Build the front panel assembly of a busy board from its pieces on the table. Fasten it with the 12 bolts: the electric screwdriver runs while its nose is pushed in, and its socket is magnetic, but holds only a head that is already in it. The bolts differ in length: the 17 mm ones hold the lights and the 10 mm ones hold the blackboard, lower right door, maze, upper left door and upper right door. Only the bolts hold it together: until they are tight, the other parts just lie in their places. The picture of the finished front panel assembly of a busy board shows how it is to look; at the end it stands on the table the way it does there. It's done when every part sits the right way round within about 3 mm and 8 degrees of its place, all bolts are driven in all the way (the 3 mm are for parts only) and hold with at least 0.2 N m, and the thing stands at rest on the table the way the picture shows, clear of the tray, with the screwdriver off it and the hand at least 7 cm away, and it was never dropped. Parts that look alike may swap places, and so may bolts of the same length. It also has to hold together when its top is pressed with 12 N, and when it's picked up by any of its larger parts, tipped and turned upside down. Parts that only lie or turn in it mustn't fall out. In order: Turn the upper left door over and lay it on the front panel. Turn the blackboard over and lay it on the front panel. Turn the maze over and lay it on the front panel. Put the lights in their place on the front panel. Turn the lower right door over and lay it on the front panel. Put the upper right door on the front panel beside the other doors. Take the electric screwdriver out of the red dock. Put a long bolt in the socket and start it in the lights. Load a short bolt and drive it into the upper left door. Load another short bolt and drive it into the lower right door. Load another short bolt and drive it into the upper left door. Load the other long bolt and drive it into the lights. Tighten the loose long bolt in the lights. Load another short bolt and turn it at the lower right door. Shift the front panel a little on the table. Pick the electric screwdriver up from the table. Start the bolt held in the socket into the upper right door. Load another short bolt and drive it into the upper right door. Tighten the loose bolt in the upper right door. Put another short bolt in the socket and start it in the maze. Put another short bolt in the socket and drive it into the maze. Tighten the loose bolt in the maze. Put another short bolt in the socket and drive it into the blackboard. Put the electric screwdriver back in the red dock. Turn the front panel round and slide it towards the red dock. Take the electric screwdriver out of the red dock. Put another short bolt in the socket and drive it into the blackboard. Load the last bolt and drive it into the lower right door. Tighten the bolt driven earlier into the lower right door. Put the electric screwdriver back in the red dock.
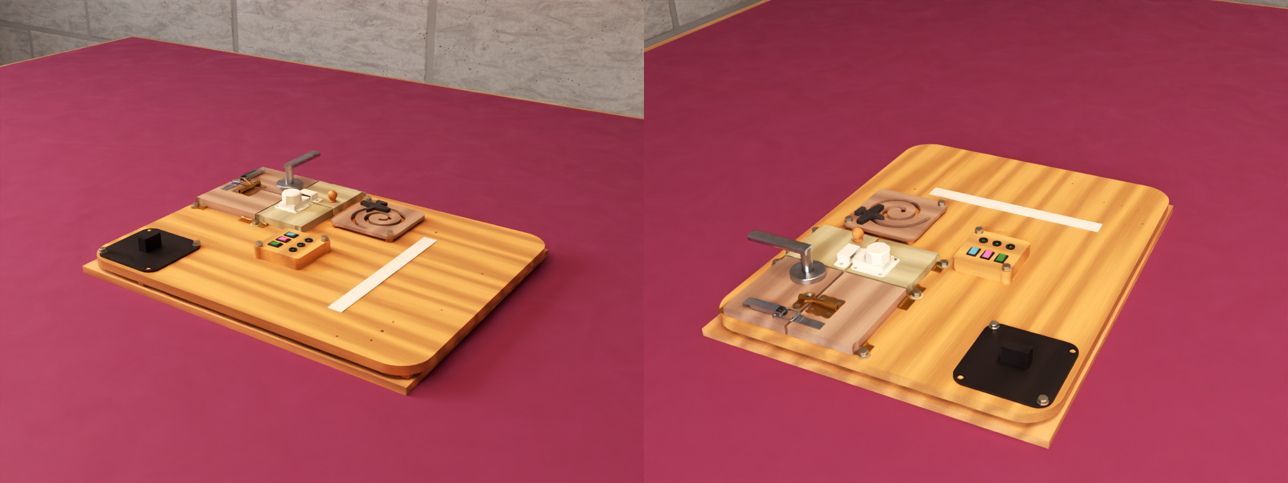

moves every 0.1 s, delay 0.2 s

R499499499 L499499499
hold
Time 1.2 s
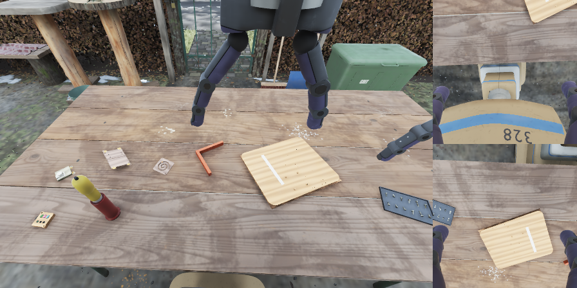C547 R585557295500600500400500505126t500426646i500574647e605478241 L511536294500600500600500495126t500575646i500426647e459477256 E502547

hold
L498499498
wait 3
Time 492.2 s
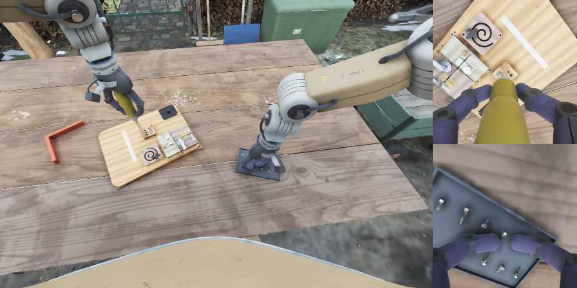C557 R530641317489599497406488469011t500486629i500514630e577534304 L434602344499600499402499520022t500519646i500480646e409512299 E500557

R501502498
Re501507500
R500498499t500499501e499501500 L500499499
hold
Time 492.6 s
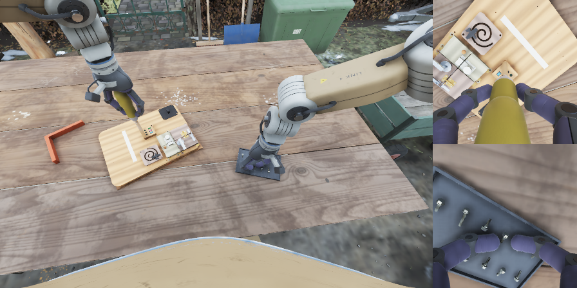C557 R530642317489599497406489469011t500486629i500514630e577535304 L434602344499600499402499520022t500519646i500480646e409512299 E500557

R500499499t500499501
Rt500499501
hold
hold
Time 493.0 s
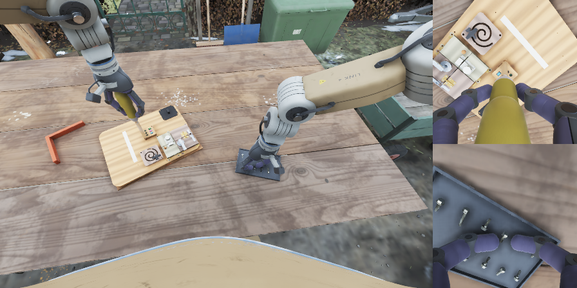C557 R530643317489599497406489469012t500486630i500514630e577536304 L434603345499600499402499520022t500519646i500480646e409513300 E500557

hold
Rt500501501i500498500
R501500499t500501500i500497499 L501499498
R500502499t500502499i500496498
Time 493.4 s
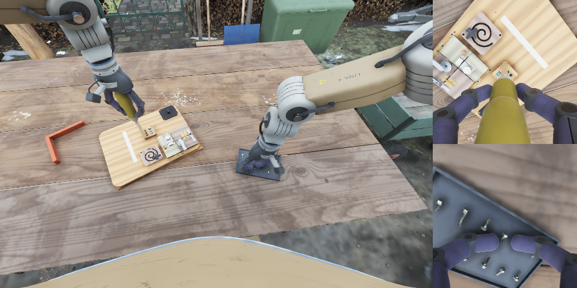C557 R530642317489599497406489469012t500486630i500514630e577536304 L434603345499600499402499520022t500519646i500480646e409513300 E500557

Rt500503499i500496498
R500502498
R500501498t500501501
Rt500500501i500498500
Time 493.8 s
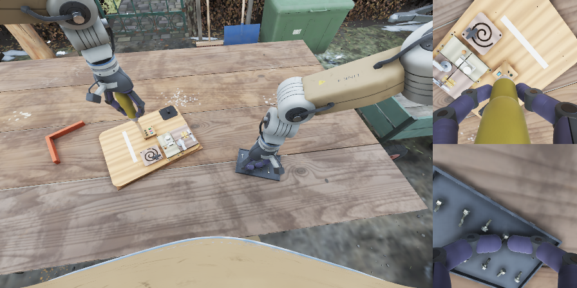C557 R530643317489599497406489469004t500489628i500510629e577536304 L434603344499600499402499520022t500519646i500480646e409513300 E500557

Rt500500501
R500501499t500501501i500498500
hold
Rt500501501i500498499
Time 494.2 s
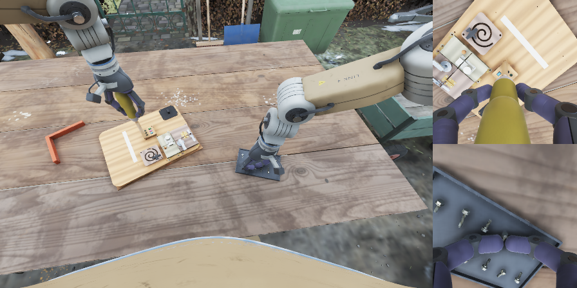C557 R530643317489599497406489469001t500490627i500508628e577536304 L434603344499600499402499520022t500519646i500480646e409513300 E500557

R500500498
R500499499
Rt500501501i500498500
hold
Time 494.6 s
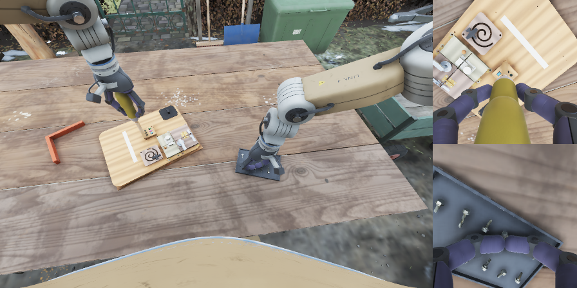C557 R530643317489599497406489469000t500492627i500507628e577537304 L434603344499600499402499520022t500519646i500480646e409513300 E500557

hold
Ri500497499
hold
Ri500498499
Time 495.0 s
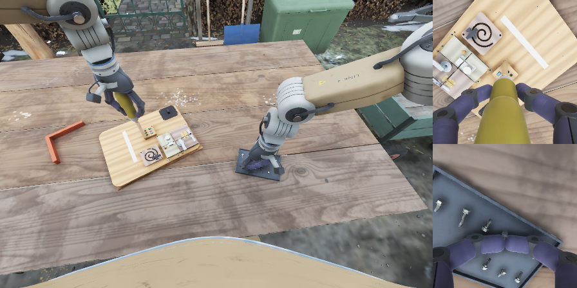C557 R530643317489599497406489469000t500492628i500507629e577537304 L434603344499600499402499520022t500519646i500480646e409513300 E500557

Ri500499500
Rt500499500i500501500
R500501499t500499500
Rt500498502i500500501
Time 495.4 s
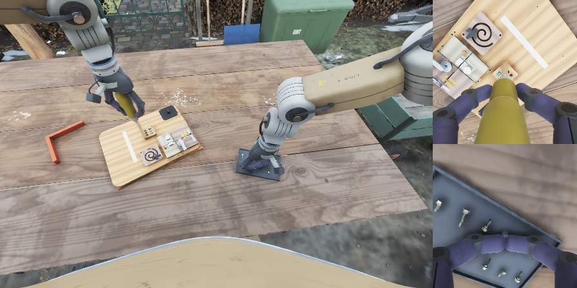C557 R530643317489599497406489469000t500492628i500507629e577537304 L434603344499600499402499520022t500519646i500480646e409513300 E500557

R501501499t500500501i500497499
Ri500496499
Rt500501501
hold
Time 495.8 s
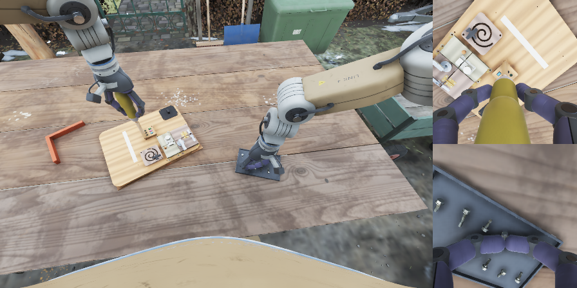C557 R530643317489599497406489469000t500492627i500507629e577537304 L434603345499600499402499520022t500519646i500480646e409513300 E500557

hold
hold
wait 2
R500500499 Lt500470484
R500497499
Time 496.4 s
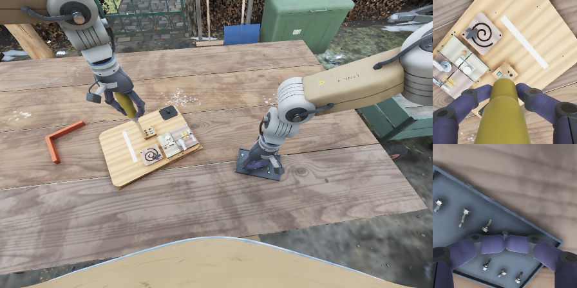C557 R530643317489599497406489469000t500493627i500507629e577537304 L434603345499600499402499520022t500519646i500480646e410513300 E500557

R500494499i500496498
R501491498t500502499i500495497
R501487498t500503499i500495498
R500486499t500504498i500494497
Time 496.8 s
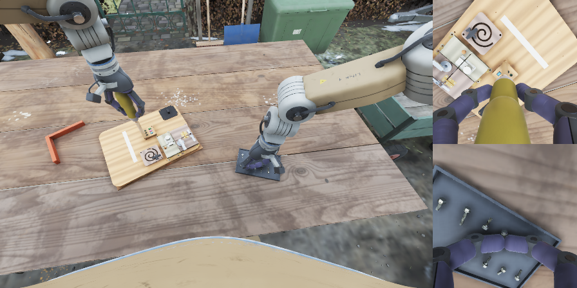C557 R530642317489599497406489469000t500492629i500506629e577536304 L434603344499600499402499520022t500519646i500480646e409513300 E500557

R500489499
Ri500493496
R500498499t500504498
hold
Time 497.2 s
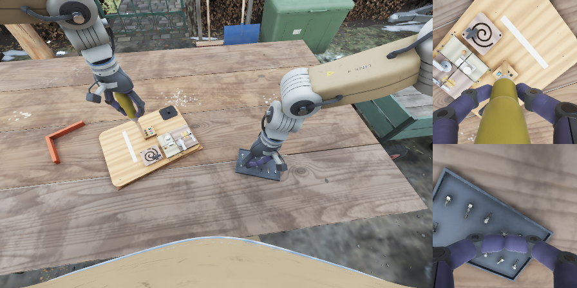C557 R530638317489599497406489469000t500492629i500506630e578533304 L434603344499600499402499520022t500519646i500480646e409513300 E500557

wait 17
Lt500470485
hold
Li500544471
hold
hold
hold
hold
hold
R501497499 L500498499
R501492499500501500500 L500496499
R500486499500503500500 L501493498
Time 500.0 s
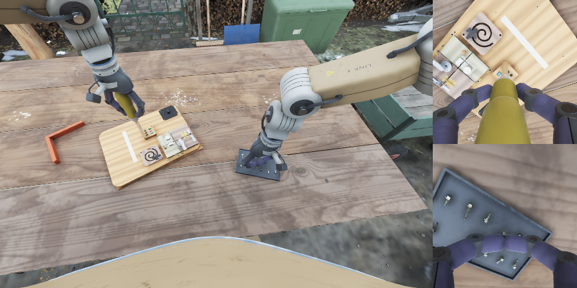C557 R530637317489599497406489469000t500492629i500506630e578533304 L434603344499600499402499520022t500519646i500480646e409513300 E500557

R500481499499510499500 L502487497
R501479499498519499500 L502480496
R502484499497529499500 L504480494
R502489501496536498500e502498500 L506484492
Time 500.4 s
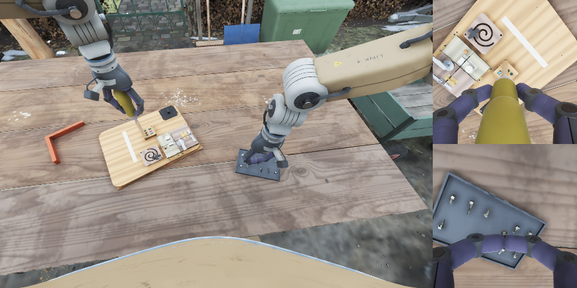C557 R531631317489599497403489480000t500492629i500506630e580529303 L435599344499600499402499520022t500519646i500480646e409511299 E500557

R502492502495541498500 L508488490
R502493502495542498500 L509492489
R502495501496543498500 L510493489
R502495500496544498500e501504500 L510492489
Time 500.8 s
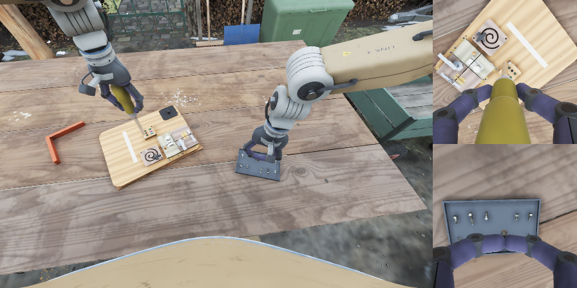C557 R532627318490599497406492534000t500492629i500506630e582529303 L437594341499600499402499520022t500519646i500480646e409508298 E500557

R501494500496543498500 L509493488e502497499
R499494500496539499500 L509494488
R497496499496533501500e504505499 L508495488
R493494498496526504500 L509492489e502496499
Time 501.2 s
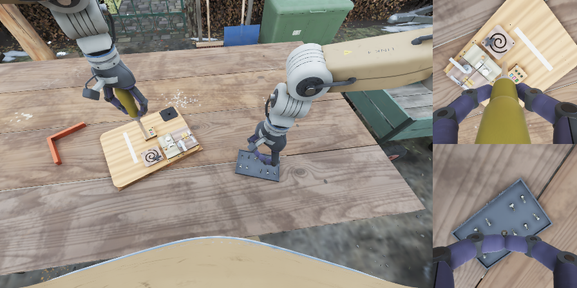C557 R532627319491600497439497579000t500492629i500506630e583532303 L441593338499600499402499520022t500519646i500480646e408506297 E500557

R489496494496517507500t500505497 L510493488
R486495494498511510500 L511492489
R486499492498508511500 L510496488
R484497493498507511500 L510493489
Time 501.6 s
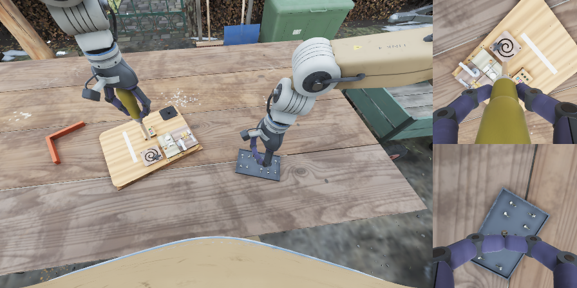C557 R528624317483598495476501597000t500492629i500506630e586532302 L445590332499600499402499520022t500519646i500480646e408504296 E500557

R484496493498506511500i500493496 L509493489
R484496492498506512500 L508493489e504493497
R485497492498506512500 L508493489
R486497492499505512500 L509493489e505492497
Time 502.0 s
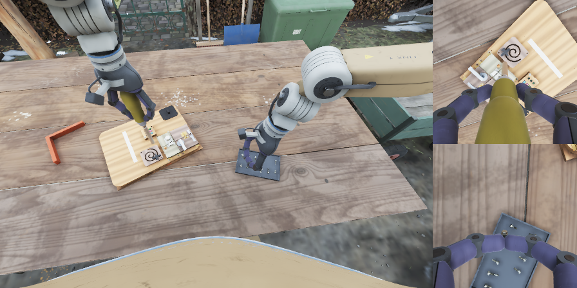C557 R521623314466594495486500599000t500493629i500506630e591536301 L449588328499600499402499520022t500519646i500480646e409503295 E500557

R486497493499505512500 L509493488
R486497493500505511500 L509493488
R486498493500505511500 L509493489
R485498493500505512500 L509493488
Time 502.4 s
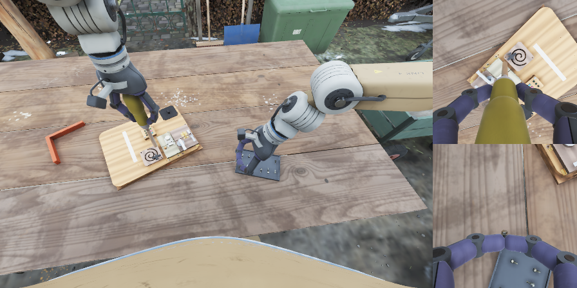C557 R514622312450587497495500600000t500493629i500506630e597542298 L452586324499600499402499520022t500519646i500480646e410499294 E500557

R486497493500505512500 L509494488500500499500
R487497493500505512500 L509494488
R487498494500504511500 L509493489
R487498494501504512500 L509493489
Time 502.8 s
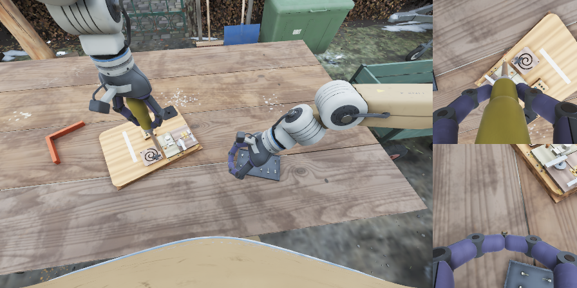C557 R507622309437577501502500600000t500493629i500506630e602549295 L456584319499600499402499520022t500519646i500480646e411498293 E500557

R487498494501504512500 L509493489
R487498493501503512500 L509494489
R488498494501503512500 L509494489
R488498494501504512500t500504497 L509493489
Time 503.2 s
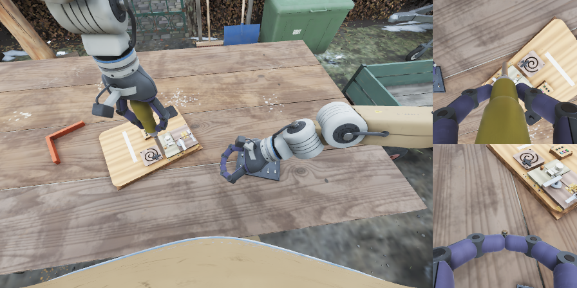C557 R501621307425566506508500600000t500493629i500506630e605557291 L460582315499600499402499520022t500519646i500480646e413496293 E500557

R489499494501503511500 L508493489
R489499495502503511500 L508494488
R490498495502503512500i500494497 L509494489
R490498495502502512500 L509493489
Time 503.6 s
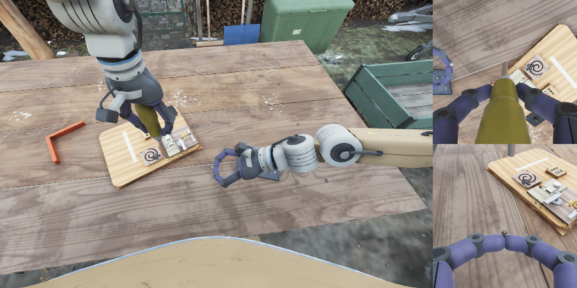C557 R495620306415552510512501599000t500493629i500506630e607566286 L464580311499600499402499520022t500519646i500480646e415495292 E500557

R491498495502502512500 L509493489
R491499495502502512500 L509494489e508495497
R491499495502502511500 L511495491
R492499496502502511500e495514492 L513497493
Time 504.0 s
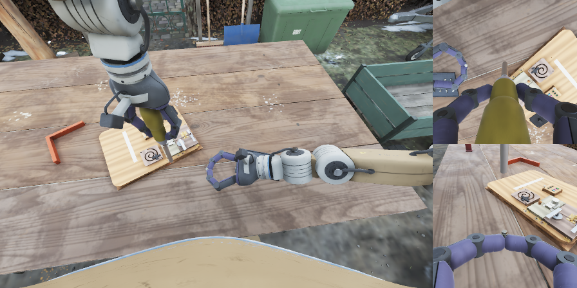C557 R492620304409538514515500599000t500493629i500506630e607574280 L468578307499600499402499520022t500519646i500480646e417494292 E500557

R493499497502502511500 L516498496
R494499497502501511500 L518500498
R495499497502501511500 L519501498
R495500497502501510500 L519501498
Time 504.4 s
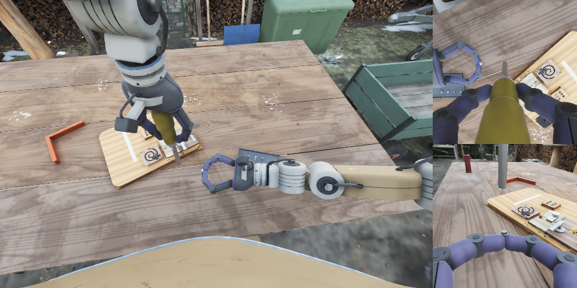C557 R488619303404521517518500598000t500493629i500506630e605580276 L474577304499600499402499520022t500519646i500480646e423492292 E500557

R495500497502501509500 L517503499
R495499497502501509500 L515505499
R496499498501501506500 L511506499
R497499498501500504500 L508506499
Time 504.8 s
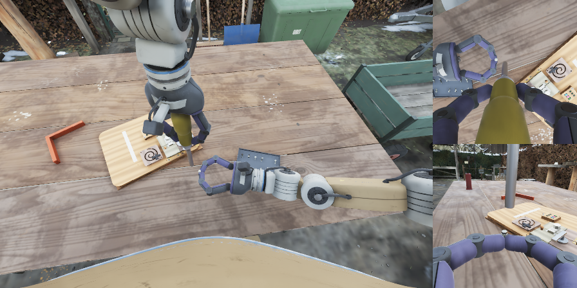C557 R485619302402506518518500598000t500493629i500506630e602586273 L482579304499600499402499520022t500519646i500480646e430493293 E500557

L505504499
L503502499
hold
hold
